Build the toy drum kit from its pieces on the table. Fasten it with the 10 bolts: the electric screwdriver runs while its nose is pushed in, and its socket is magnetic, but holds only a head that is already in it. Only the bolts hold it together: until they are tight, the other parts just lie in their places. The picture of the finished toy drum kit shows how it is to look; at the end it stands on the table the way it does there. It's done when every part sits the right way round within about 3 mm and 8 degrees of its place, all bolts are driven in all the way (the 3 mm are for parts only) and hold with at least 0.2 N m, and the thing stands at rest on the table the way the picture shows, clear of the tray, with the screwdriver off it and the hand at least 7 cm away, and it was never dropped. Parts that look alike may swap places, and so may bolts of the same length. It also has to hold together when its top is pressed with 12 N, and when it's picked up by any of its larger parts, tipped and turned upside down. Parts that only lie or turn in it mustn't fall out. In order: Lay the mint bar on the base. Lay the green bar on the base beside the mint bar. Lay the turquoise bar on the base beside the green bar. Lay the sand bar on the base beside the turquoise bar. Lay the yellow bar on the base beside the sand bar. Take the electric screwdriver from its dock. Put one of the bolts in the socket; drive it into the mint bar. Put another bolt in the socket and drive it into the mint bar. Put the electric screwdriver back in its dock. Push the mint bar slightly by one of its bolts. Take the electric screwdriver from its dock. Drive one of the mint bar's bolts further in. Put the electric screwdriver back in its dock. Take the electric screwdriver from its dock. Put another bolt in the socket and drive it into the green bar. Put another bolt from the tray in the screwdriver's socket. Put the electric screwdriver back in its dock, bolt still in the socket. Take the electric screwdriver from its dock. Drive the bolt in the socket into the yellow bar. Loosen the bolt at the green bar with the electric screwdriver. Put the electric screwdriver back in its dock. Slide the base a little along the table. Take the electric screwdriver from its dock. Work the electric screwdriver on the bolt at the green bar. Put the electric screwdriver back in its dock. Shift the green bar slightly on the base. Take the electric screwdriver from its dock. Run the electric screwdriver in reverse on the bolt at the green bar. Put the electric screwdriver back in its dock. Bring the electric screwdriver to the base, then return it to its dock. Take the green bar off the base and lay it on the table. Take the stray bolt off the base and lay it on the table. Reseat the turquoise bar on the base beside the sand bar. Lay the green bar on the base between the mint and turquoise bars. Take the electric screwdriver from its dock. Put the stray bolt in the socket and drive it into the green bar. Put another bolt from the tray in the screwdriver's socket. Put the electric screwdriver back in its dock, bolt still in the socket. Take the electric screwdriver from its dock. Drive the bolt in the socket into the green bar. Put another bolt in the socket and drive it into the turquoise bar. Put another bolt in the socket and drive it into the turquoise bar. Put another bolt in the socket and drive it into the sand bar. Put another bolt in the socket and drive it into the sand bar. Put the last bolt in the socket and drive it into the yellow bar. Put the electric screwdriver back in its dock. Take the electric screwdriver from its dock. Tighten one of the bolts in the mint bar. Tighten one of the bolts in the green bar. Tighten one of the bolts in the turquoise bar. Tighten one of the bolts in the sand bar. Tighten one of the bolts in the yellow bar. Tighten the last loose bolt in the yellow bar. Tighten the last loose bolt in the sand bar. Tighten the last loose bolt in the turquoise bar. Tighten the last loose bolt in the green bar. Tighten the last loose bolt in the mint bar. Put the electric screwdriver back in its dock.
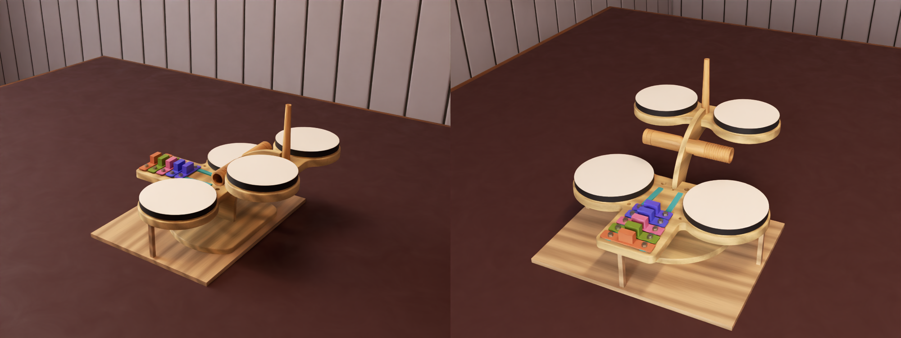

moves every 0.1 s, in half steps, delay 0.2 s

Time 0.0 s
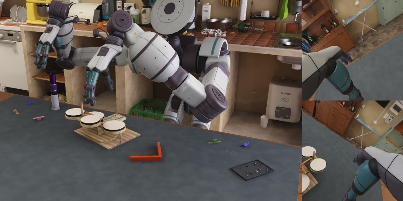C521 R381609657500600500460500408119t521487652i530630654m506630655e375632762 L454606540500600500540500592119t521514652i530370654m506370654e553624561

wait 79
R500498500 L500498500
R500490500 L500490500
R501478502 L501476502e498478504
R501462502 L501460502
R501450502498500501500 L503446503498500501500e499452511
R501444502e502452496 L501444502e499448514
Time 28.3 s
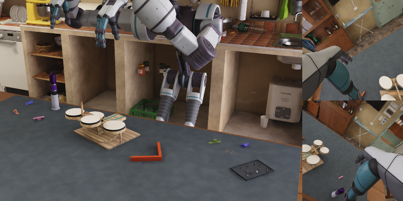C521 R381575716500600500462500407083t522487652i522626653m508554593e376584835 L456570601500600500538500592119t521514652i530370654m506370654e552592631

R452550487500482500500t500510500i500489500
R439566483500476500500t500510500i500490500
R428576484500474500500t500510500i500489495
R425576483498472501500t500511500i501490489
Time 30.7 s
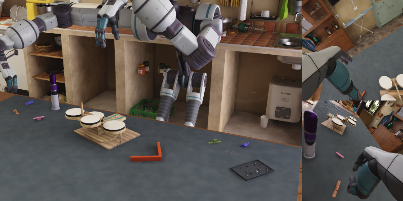C521 R310669697500600500560499420010t524536633i526580635m508554592e366581786 L456571601500600500538500592119t521514652i530370654m506370654e551594631

R484540500501492502500
R492518502501496502500
hold
R498502501
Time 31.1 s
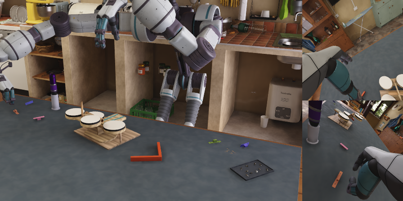C521 R305681696501600500566499425011t524536633i526580635m508554593e366587775 L456572601500600500538500592119t521514652i530370654m506370654e551593631

hold
hold
hold
hold
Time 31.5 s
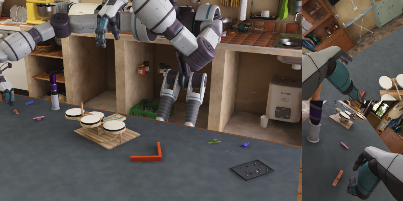C521 R305682696500600500566500425011t524536633i526580635m508554593e366587775 L456572601500600500538500592119t521514652i530370654m506370654e551593631

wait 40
R502504504
R506510506500502500500
R508518511500504500500
R509524518500508500500
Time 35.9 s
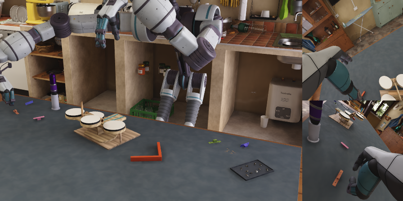C521 R305682697500600500566500425011t524536633i526580635m508554593e366587776 L456572601500600500538500592119t521514652i530370654m506370654e551593631

R514532522500510500500
R518536525500510500500
R518536520497508499500
R512532514497506499500
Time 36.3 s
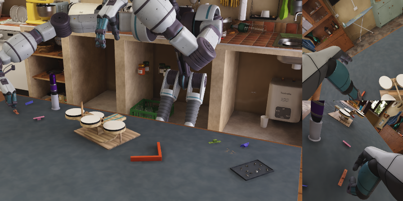C521 R308689701500600501561501421011t524536633i526580635m508554593e366587783 L456572601500600500538500592119t521514652i530370654m506370654e551593631

R506528508500504500500
R504522503
R502514499
R499510498
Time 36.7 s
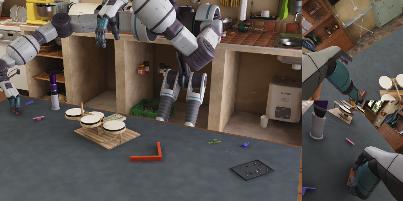C521 R310694703500600500558500419011t524536633i526580635m508554593e366589785 L456572601500600500538500592119t521514652i530370654m506370654e551593631

hold
hold
hold
hold
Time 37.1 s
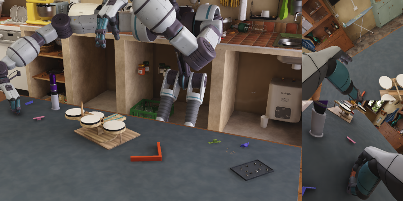C521 R310696703500600500558500419012t524535634i526580635m508554593e366590785 L456572601500600500538500592119t521514652i530370654m506370654e551593631

hold
Ri500501501
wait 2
Ri499500500
R500500500t500503499i500498499m500500498
Rm500500496
R500498500
Ri500499500m500500496
Ri500499500m500500496
Rt500501500m500500496
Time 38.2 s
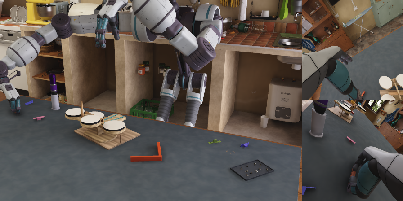C521 R310695703500600500558500419008t524538633i526578634m508554588e366589785 L456572601500600500538500592119t521514652i530370654m506370654e551593631

Rt500501500i500499500m500500497
Rt500502500i500499500m500501498
Ri500498500
Rm500500499
Rt500502500
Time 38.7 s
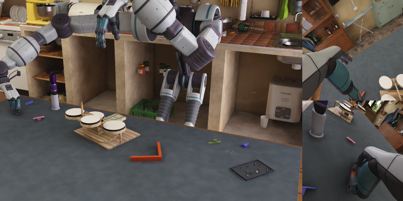C521 R310695703500600500558500419005t524540633i527576634m508555583e366589785 L456572601500600500538500592119t521514652i530370654m506370654e551593631

Ri500499500
Rt500502499i500498500
hold
Rt500502499
hold
Ri500498499
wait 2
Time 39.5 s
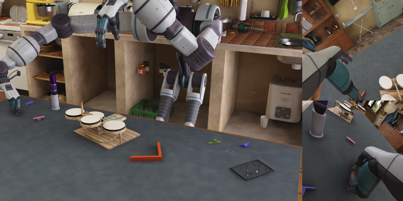C521 R310695703500600500558500419004t524541633i527575635m508555583e366589785 L456572601500600500538500592119t521514652i530370654m506370654e551593631

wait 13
R500498500
R500492500
R504474500
R512452496
R520432494
R526420493500498500500
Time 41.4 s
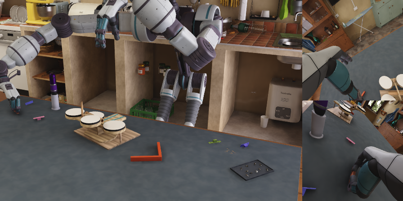C521 R311692703500600500558500419004t524541633i527575635m508555583e366587788 L456572601500600500538499592119t521514652i530370654m506370654e551593631

R535416488
R542420485
R555436480499498498500
R569456477
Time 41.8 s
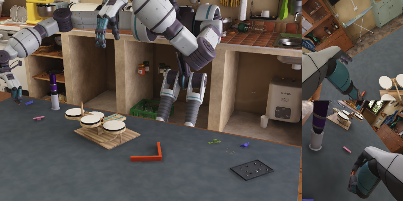C521 R318674700499600500559500419004t524541633i527575635m508555583e366580798 L456572601500600500538499592119t521514652i530370654m506370654e551593631

R583478474501498497500t501502500
R593492471502496499500
R598500468
R601502464499498498500
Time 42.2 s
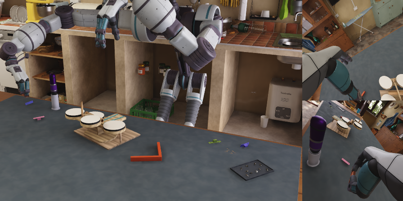C521 R332668696500600500560500420004t524541633i527575635m508555583e367579805 L456572601500600500538499592119t521514652i530370654m506370654e551593631

R600502467499498498500
R596502471499496498500
R595502470
R595500465
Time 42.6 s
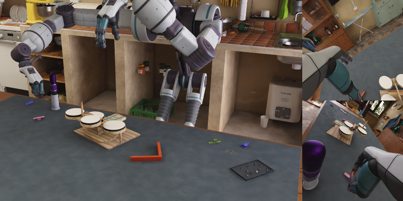C521 R356668688499600501562501421004t525541633i527575635m508555583e367578807 L456572601500600500538499592119t521514652i530370654m506370654e551593631

R595500465499498498500e498500488
R595498470499496498500
R597498473
R597496473497496499500
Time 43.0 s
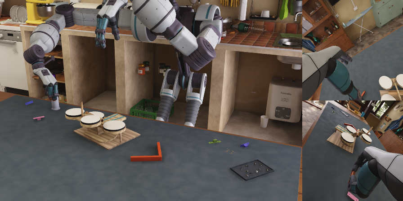C521 R373668682500600501563501422004t525541633i527575635m508555583e367578804 L456572601500600500538499592119t521514652i530370654m506370654e551594631

R598502475
R592500473
R589500468499498498500e497486456
R594498463499496498500
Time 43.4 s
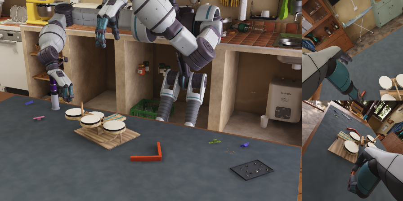C521 R393668676500600500565500424004t525541633i527575635m508555583e366574798 L456571601500600500538500592119t521514652i530370654m506370654e551594631

R597500462
R600502462500498500500e501478429
R601502464500498500500
R603500468499496498500
